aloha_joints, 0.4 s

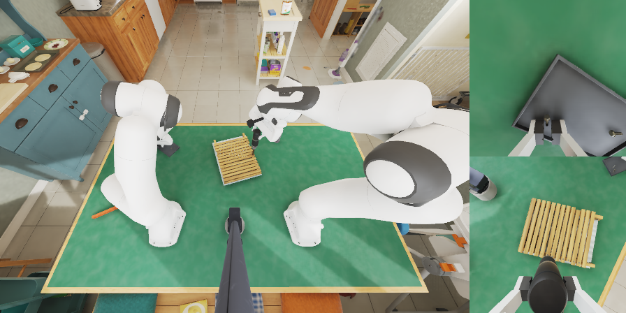R joints 13 -16 13 146 37 58 -117, 403 -115 1030, -22 41 -89, 87 49 1, 36. L joints 31 37 -40 136 60 26 115, 502 505 776, 0 0 -100, -7 -100 0, 9. Head 0 60. Camera -93 0 1656, 50 0 -87, 0 -100 0
[0.537, 0.646, -0.698, 2.375, 1.048, 0.461, 2.012, 0.11, 0.223, -0.275, 0.229, 2.549, 0.654, 1.006, -2.048, 0.45, -0.001, 1.048]

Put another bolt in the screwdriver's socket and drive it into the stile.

[0.537, 0.646, -0.698, 2.375, 1.048, 0.461, 2.012, 0.00, 0.224, -0.275, 0.230, 2.547, 0.654, 1.008, -2.045, 0.33, -0.002, 1.049]
